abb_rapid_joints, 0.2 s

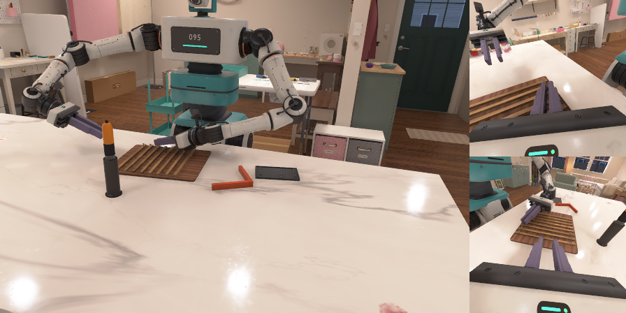R joints 70 54 -96 63 -26 83 -114, 450 -230 97, -22 87 -44, 97 24 0, 25. L joints 36 36 -77 100 -58 35 -89, 302 -87 37, -17 -94 -29, -98 18 0, 6. Torso joints 341. Base. Camera 1454 561 495, -89 -26 -37, -30 95 4
T_ROB_R: MoveAbsJ [70.0,54.3,-95.7,63.2,-26.2,82.9,-114.1], vmax, fine, tool0;
T_ROB_R: g_MoveTo 24.5;
T_ROB_L: MoveAbsJ [35.6,36.3,-77.5,99.7,-57.5,34.9,-88.8], vmax, fine, tool0;
T_ROB_L: g_MoveTo 6.0;
Set_torso [341.5];
Set_base [0.0,0.0,0.0];

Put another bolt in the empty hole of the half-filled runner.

T_ROB_L: MoveAbsJ [35.6,36.1,-77.5,99.5,-57.6,34.9,-88.8], vmax, fine, tool0;
T_ROB_L: g_MoveTo 0.0;
